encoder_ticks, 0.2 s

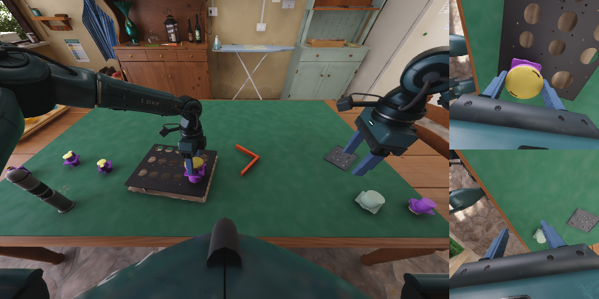R joints 102 75 -88 119 -80 101 -29, 369 -331 242, -1 -1 -100, 96 -27 0, 67. L joints 107 19 -127 85 -61 70 -47, 467 110 108, -18 3 -98, 97 -16 -19, 68. Torso joints 355. Base. Head 0 44. Camera 111 0 526, 72 0 -70, 0 -100 0
3210,2899,1049,3399,1132,3195,1713,67,3267,2266,607,3019,1358,2844,1514,68,355,0,0,2048,2048,2549

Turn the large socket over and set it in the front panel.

3209,2899,1049,3399,1132,3195,1713,67,3269,2266,605,3027,1349,2833,1522,58,355,0,0,2048,2048,2549
